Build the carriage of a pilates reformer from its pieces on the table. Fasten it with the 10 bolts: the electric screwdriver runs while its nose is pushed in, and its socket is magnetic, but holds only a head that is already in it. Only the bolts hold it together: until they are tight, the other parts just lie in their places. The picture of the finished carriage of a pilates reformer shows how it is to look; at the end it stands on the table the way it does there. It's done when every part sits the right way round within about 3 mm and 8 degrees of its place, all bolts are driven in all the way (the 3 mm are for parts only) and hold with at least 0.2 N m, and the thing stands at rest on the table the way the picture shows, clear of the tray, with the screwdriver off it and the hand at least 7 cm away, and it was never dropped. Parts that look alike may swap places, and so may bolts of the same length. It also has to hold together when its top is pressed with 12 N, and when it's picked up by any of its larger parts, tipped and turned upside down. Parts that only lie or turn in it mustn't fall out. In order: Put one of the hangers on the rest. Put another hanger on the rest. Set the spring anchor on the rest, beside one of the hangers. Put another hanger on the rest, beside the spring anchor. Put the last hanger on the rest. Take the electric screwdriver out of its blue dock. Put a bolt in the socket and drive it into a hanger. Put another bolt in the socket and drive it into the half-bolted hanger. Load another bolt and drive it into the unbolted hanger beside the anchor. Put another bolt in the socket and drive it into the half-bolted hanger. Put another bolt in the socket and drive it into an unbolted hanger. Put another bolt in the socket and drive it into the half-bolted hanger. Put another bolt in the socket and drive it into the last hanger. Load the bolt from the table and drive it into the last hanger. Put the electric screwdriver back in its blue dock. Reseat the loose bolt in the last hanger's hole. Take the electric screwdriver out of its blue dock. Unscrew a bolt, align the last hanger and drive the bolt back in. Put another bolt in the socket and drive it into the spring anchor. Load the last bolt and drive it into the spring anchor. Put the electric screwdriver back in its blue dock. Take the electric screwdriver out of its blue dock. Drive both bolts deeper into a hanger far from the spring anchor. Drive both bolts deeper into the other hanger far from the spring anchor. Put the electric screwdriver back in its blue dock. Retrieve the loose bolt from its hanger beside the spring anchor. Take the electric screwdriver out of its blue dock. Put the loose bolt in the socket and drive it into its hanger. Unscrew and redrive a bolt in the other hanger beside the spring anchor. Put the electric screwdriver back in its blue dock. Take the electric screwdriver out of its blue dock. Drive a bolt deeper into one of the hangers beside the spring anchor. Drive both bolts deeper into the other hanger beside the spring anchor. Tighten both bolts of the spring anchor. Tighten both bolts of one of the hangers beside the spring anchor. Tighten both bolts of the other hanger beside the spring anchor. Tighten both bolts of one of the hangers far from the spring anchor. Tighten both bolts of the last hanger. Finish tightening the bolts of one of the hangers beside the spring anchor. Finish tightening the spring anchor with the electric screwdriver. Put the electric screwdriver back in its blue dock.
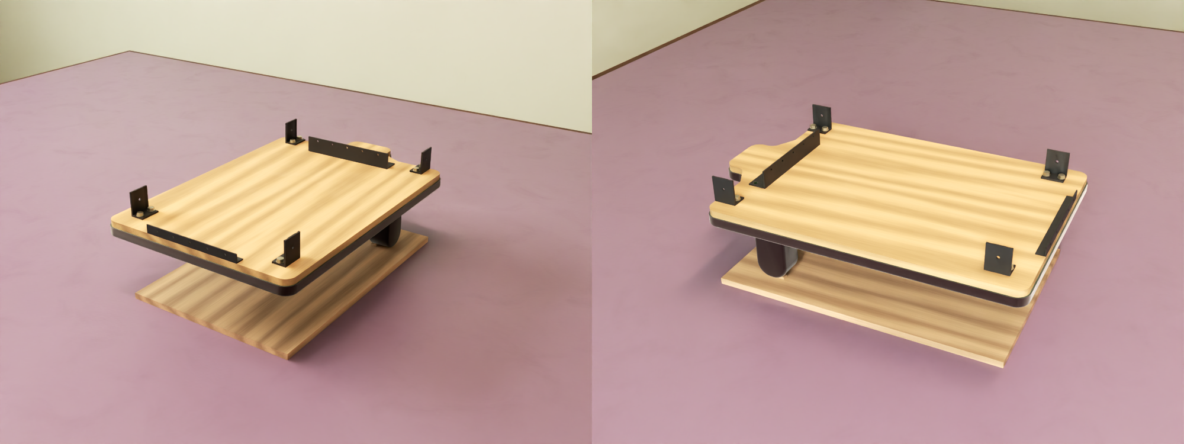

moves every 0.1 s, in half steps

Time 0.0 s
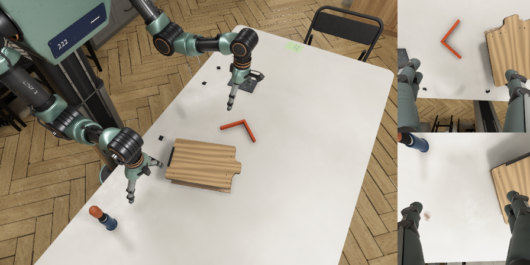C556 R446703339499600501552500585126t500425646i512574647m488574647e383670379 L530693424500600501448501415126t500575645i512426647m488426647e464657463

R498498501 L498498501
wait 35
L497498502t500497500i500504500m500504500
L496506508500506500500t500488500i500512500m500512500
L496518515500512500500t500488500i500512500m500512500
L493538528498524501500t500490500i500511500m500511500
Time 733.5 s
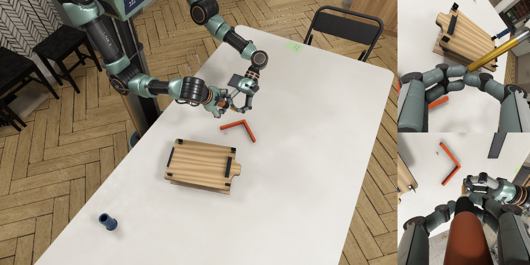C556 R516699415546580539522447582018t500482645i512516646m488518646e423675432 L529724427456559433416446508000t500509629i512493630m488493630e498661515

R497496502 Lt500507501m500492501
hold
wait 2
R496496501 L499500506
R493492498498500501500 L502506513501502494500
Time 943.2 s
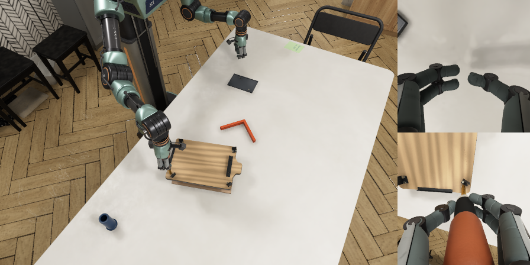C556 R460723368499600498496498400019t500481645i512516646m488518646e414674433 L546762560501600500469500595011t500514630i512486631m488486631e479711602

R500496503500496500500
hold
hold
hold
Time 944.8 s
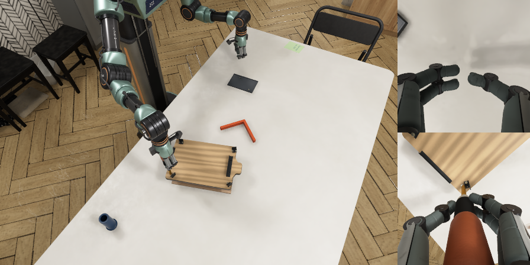C556 R459723368501600498563498422018t500481645i512516646m488518646e413674433 L546762560501600500469500595011t500514630i512486631m488486631e479711602

R498498504500472500500
R498498504500434500500
R496498505500408500500
R496498505499404498500
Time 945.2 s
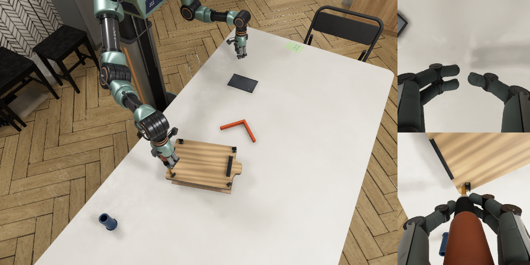C556 R459723368502600499587498451018t500481645i512516646m488518646e412674433 L546762560501600500469500595011t500514630i512486631m488486631e479711602

R497498502499430498500
R497498502500468500500
R500498503
hold
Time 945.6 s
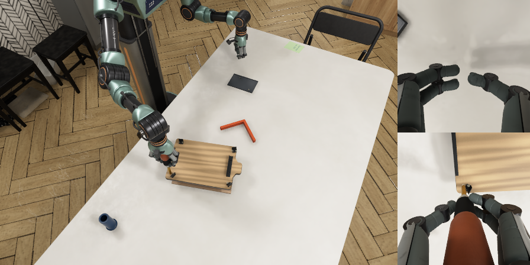C556 R459723368502600500598498481018t500481645i512516646m488518646e412674433 L546762560501600500469500595011t500514630i512486631m488486631e479711602

hold
R500498503500496500500
R500498503500466500500
R498498501500430500500
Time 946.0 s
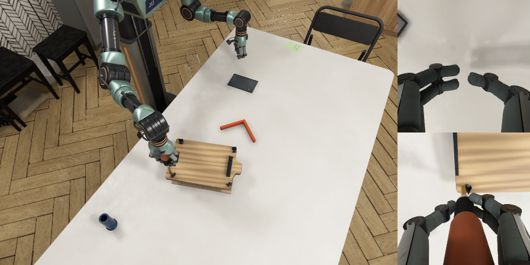C556 R459723368502600500599498489018t500481645i512516646m488518646e412674433 L546762560501600500469500595011t500514630i512486631m488486631e479711602

R498498501499408498500
R497498502499406498500
R497498502500434500500
R498498501500474500500
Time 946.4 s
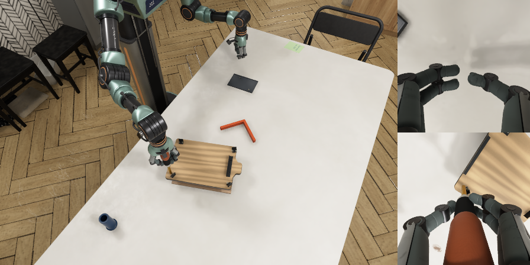C556 R458723368502600502589497546018t500481645i512516646m488518646e412673433 L546762560501600500469500595011t500514630i512486631m488486631e479711602

hold
hold
hold
R500496503498488501500
R500496503498454501500
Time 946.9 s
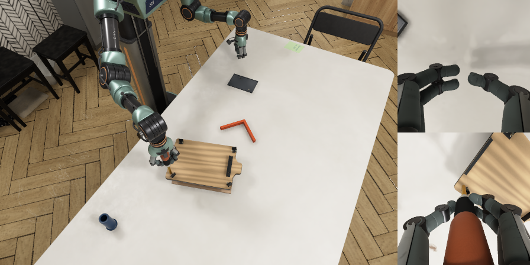C556 R459723368502600502586498550018t500481645i512516646m488518646e413673433 L546762560501600500469500595011t500514630i512486631m488486631e479711602

R498496501499422498500
R498496501499404498500
R497496500499414498500
R498496501500448500500
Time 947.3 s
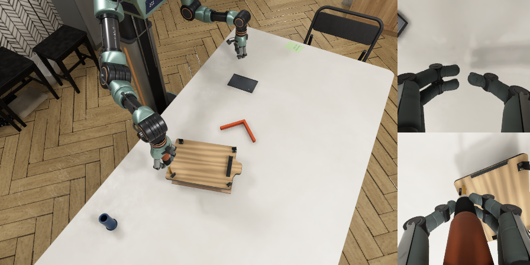C556 R459723368501600503544497590018t500481645i512516646m488518646e413673432 L546762560501600500469500595011t500514630i512486631m488486631e479711602

hold
hold
hold
hold
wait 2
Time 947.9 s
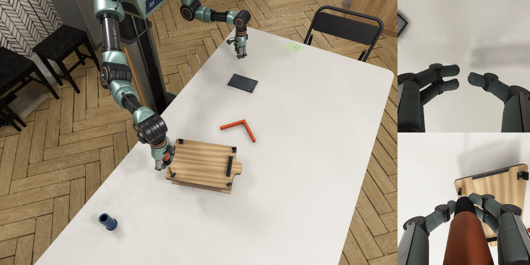C556 R459723368501600503537497593018t500481645i512516646m488518646e414673432 L546762560501600500469500595011t500514630i512486631m488486631e479711602

hold
hold
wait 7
R500494503
hold
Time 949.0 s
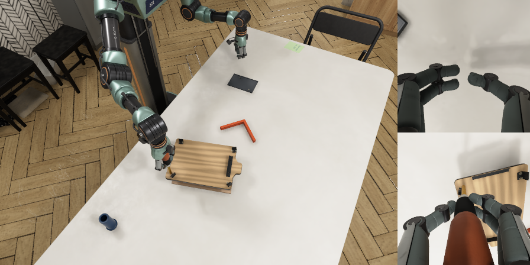C556 R458723368501600503537497593019t500481645i512516646m488518646e414673432 L546762560501600500469500595011t500514630i512486631m488486631e479711602

hold
R501492504
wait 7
R498494504
hold
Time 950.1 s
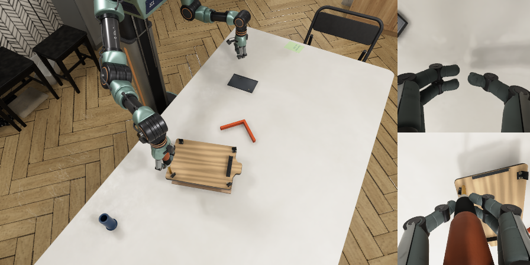C556 R459723368501600503537497593019t500481645i512516646m488518646e414673432 L546762560501600500469500595011t500514630i512486631m488486631e479711602

hold
R498494504
hold
R498492504t500531484
hold
R500492503
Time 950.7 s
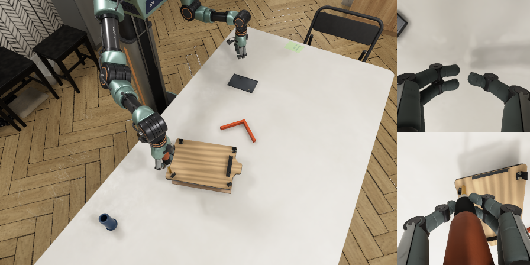C556 R459722368501600503537497593018t500481645i512516646m488518646e413673432 L546762560501600500469500595011t500514630i512486631m488486631e479711602

R500492503
R500490503
R500488503
R500488503
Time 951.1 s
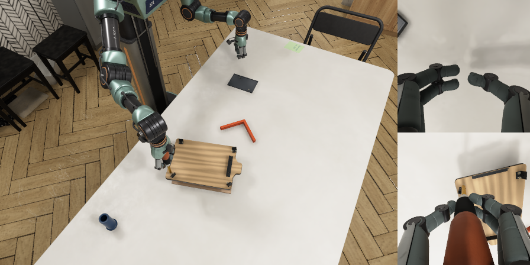C556 R459721368501600503537497593018t500481645i512516646m488518646e414672432 L546762560501600500469500595011t500514630i512486631m488486631e479711602

R499488506
R499488506
R500488503
R500488503
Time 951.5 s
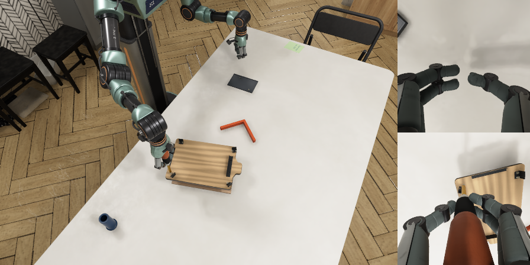C556 R459720368501600503537497593018t500481645i512516646m488518646e414672432 L546762560501600500469500595011t500514630i512486631m488486631e479711602

R500490503
R498492504
hold
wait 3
R500492503
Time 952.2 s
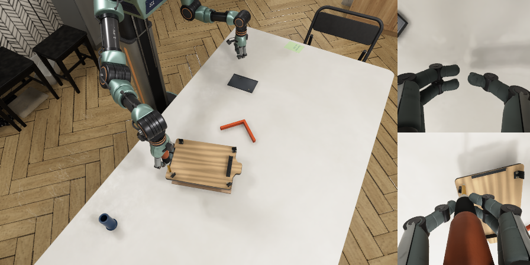C556 R459719368501600503537497593018t500481645i512516646m488518646e413672432 L546762560501600500469500595011t500514630i512486631m488486631e479711602

R500484503
R500480503
R498478504
R499482506
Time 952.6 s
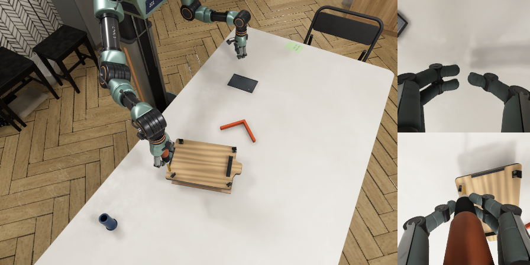C556 R459716368501600503537497593018t500481645i512516646m488518646e413671431 L546762560501600500469500595011t500514630i512486631m488486631e479711602

R498486504
hold
hold
hold
hold
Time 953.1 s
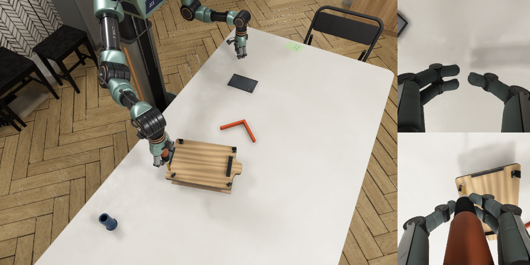C556 R459716368501600503537497593018t500481645i512516646m488518646e413671431 L546762560501600500469500595011t500514630i512486631m488486631e479711602

R501496504498524501500
R501496504498562501500
R499496506500588500500
R499494506499596498500
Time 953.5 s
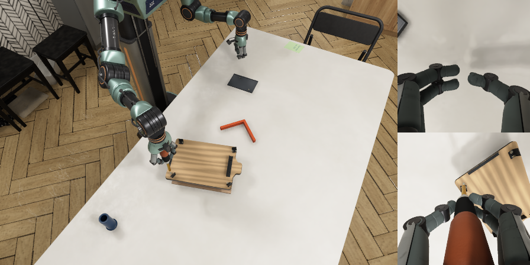C556 R459716368501600502573497568018t500481645i512516646m488518646e413671431 L546762560501600500469500595011t500514630i512486631m488486631e479711602

R499494506499598498500
R499494506500600500500
R499494506500598500500
R501494504500598500500
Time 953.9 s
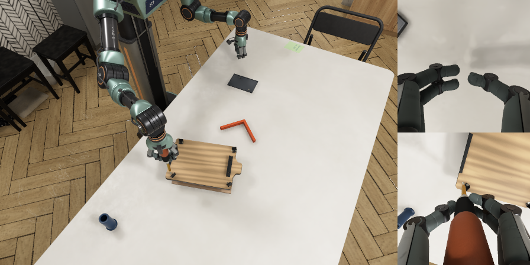C556 R459716368502600500600498506018t500481645i512516646m488518646e411672432 L546762560501600500469500595011t500514630i512486631m488486631e479711602

R501496504500600500500
R501494504500600500500
R501494504500598500500
R500494503500600500500
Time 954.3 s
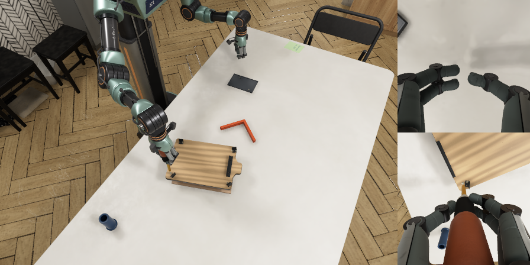C556 R459716368501600499580498440018t500481645i512516646m488518646e412672432 L546762560501600500469500595011t500514630i512486631m488486631e479711602

R501496502500600500500
R501496502499598498500
R502496503499598498500
R500494503498600501500
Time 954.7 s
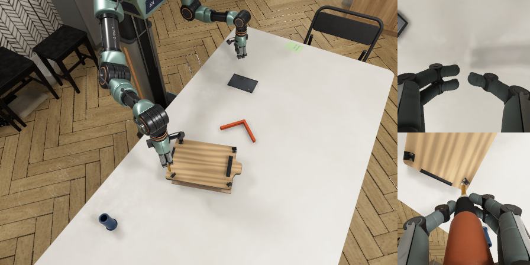C556 R460716368501600498523498403018t500481645i512516646m488518646e413672432 L546762560501600500469500595011t500514630i512486631m488486631e479711602

R500494503500598500500
R500496503500600500500
R500496503500596500500
R500494503500600500500
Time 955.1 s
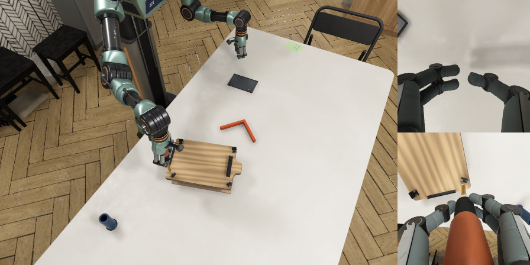C556 R460716368499600498455498411018t500481645i512516646m488518646e415672432 L546762560501600500469500595011t500514630i512486631m488486631e479711602

R497494502498600501500
R497494502498600501500
R497494502500600500500
R500494503500596500500
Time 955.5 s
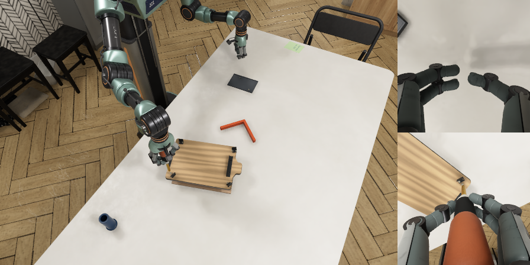C556 R460716367497600500408497461018t500481645i512516646m488518646e416671432 L546762560501600500469500595011t500514630i512486631m488486631e479711602

R500494503500600500500
R500494503500598500500
R497496502500598500500
R497496502498598501500
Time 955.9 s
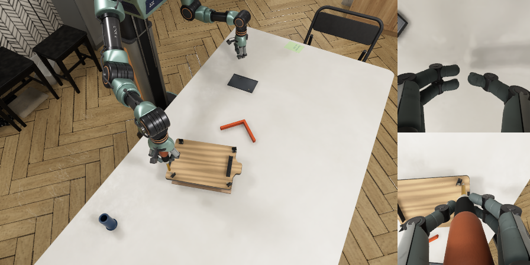C556 R459716367497600502404497529018t500481645i512516646m488518646e417670431 L546762560501600500469500595011t500514630i512486631m488486631e479711602

R498496504498574501500
R498494504500538500500
hold
hold
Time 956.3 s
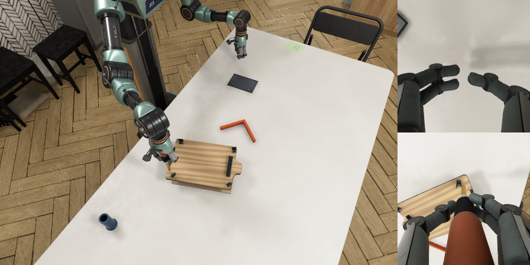C556 R459716367497600502415497552018t500481645i512516646m488518646e416670431 L546762560501600500469500595011t500514630i512486631m488486631e479711602

hold
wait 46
R500502503
R500508503
R501514504
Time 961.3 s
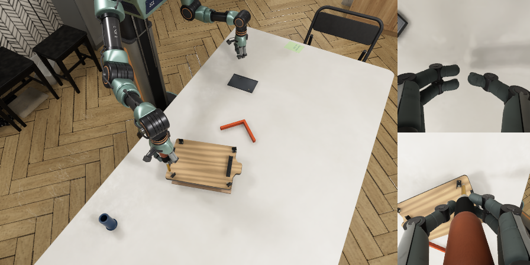C556 R459717367498600502414497552018t500481645i512516646m488518646e417671431 L546762560501600500469500595011t500514630i512486631m488486631e479711602

R499518506
R499516506
R498512504
hold
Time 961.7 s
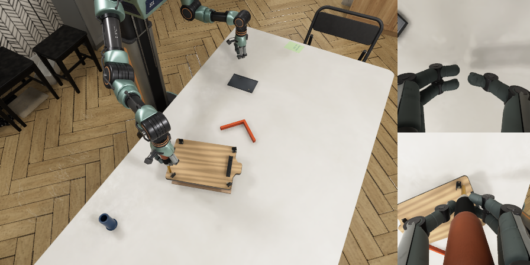C556 R459721367497600502414497552018t500481645i512516646m488518646e417672432 L546762560501600500469500595011t500514630i512486631m488486631e479711602

hold
hold
R500494503
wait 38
R500496503
R500498503
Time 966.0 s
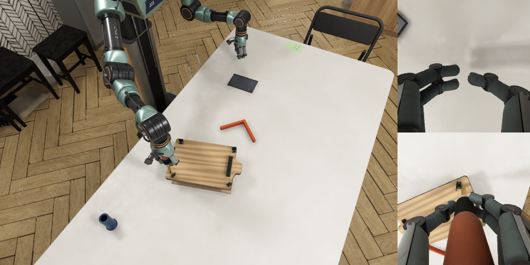C556 R459721367497600502414497552018t500481645i512516646m488518646e417672432 L546762560501600500469500595011t500514630i512486631m488486631e479711602

R498500504
R499502506
hold
R501498504
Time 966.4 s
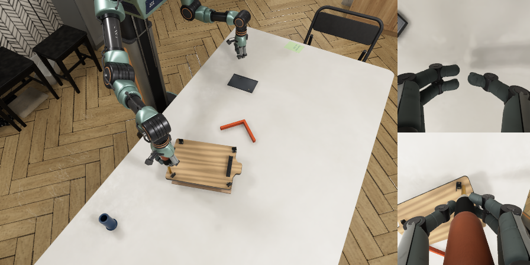C556 R459723367497600502414497552018t500481645i512516646m488518646e417672432 L546762560501600500469500595011t500514630i512486631m488486631e479711602

hold
hold
hold
hold
hold
R498496504
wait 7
R498496501
hold
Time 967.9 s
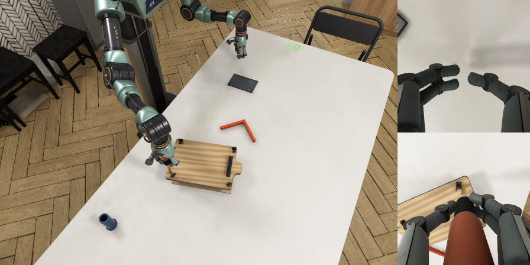C556 R459723367497600502414497552018t500481645i512516646m488518646e417672432 L546762560501600500469500595011t500514630i512486631m488486631e479711602

R500496503
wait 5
R498498504
hold
hold
hold
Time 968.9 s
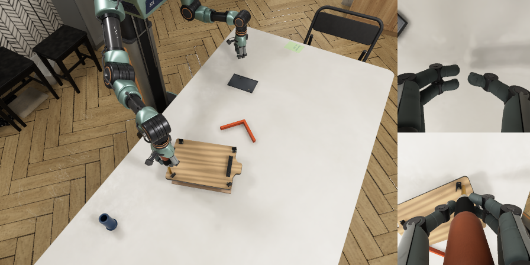C556 R459723367498600502414497552018t500481645i512516646m488518646e417672432 L546762560501600500469500595011t500514630i512486631m488486631e479711602

hold
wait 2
R500498503499488498500
R500498503499456498500
R501498504498428501500
